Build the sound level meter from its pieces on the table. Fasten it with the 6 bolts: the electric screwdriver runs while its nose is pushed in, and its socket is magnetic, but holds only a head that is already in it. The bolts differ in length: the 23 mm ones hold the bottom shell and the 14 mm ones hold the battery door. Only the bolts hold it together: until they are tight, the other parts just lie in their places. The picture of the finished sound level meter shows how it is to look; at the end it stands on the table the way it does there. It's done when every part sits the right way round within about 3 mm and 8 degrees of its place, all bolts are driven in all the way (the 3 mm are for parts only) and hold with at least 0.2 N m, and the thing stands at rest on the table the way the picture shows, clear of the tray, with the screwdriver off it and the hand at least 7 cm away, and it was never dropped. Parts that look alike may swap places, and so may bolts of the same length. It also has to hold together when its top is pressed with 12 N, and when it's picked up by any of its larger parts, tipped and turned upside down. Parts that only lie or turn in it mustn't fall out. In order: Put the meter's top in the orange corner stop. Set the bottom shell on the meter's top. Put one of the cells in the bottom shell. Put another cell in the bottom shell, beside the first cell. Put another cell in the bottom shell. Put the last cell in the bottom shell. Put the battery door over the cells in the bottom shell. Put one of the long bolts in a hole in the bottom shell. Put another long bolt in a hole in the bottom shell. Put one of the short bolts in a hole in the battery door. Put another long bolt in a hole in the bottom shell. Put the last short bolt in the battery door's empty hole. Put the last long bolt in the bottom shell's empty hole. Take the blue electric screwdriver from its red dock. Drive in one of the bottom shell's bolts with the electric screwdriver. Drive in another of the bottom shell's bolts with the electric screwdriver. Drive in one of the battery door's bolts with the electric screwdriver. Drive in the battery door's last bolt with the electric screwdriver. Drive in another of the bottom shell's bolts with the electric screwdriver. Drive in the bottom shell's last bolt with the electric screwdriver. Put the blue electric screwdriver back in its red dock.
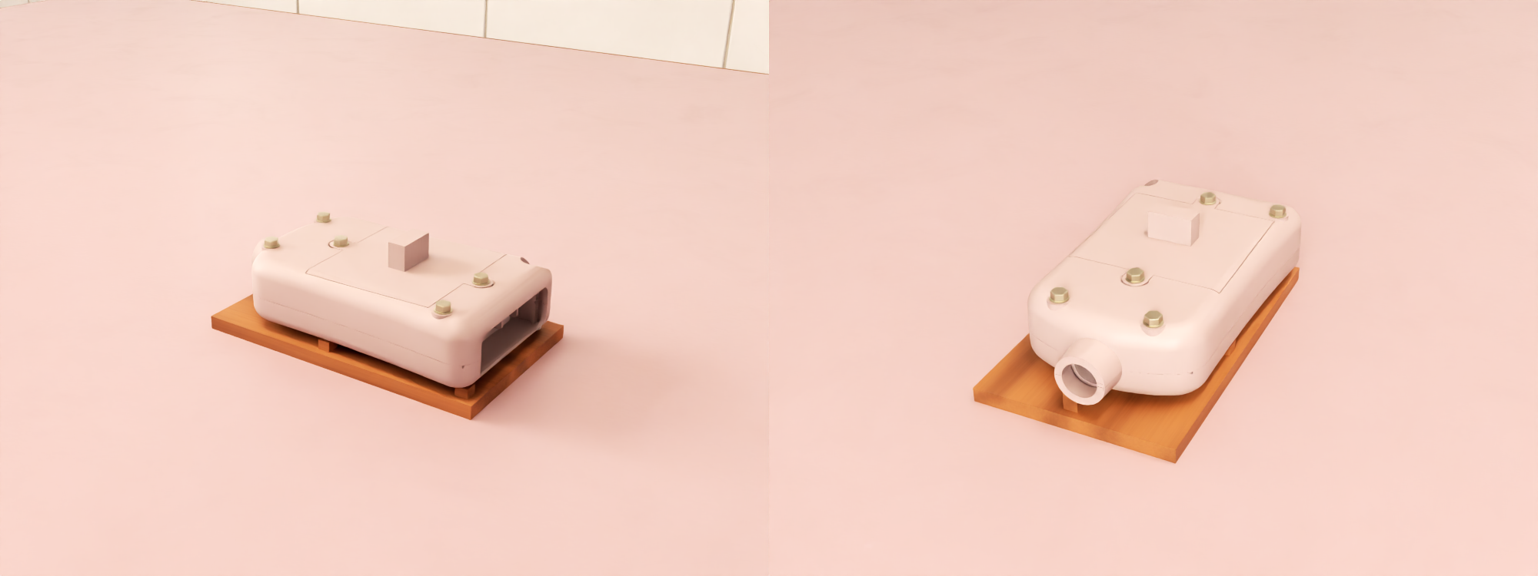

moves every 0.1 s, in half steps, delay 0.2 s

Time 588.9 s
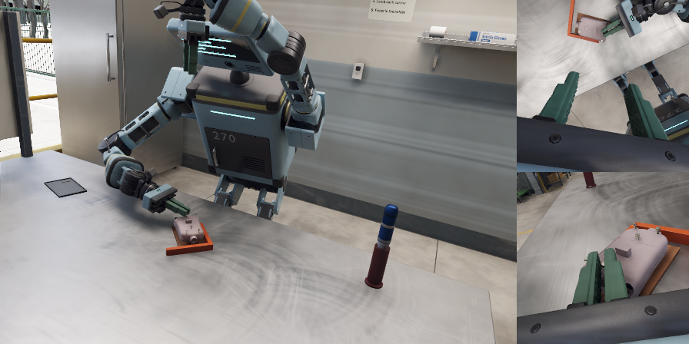C520 R458635512590520460459500409006e370619601 L456529511499600500461500592052e521511533

hold
R498502500500500500514
R498502500500500500504
hold
hold
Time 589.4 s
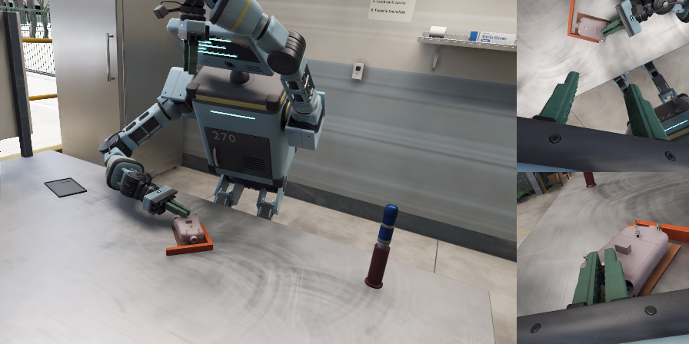C520 R458636512590519460459500409020e371620601 L456529511499600500461500592052e521511533

hold
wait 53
R498498500
R493492503
R489482506
R479474510502500500500
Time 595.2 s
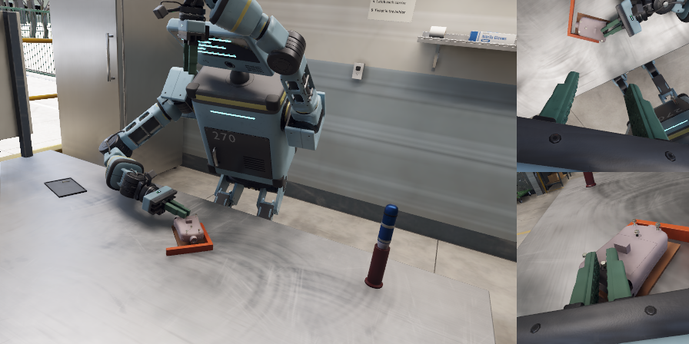C520 R458636512590519460459500409010e370619602 L456529511499600500461500592052e521511533

R468466514506500501500
R455466521514504503500
R441468528523506505500
R427478535535508508500
R415486541543512509500
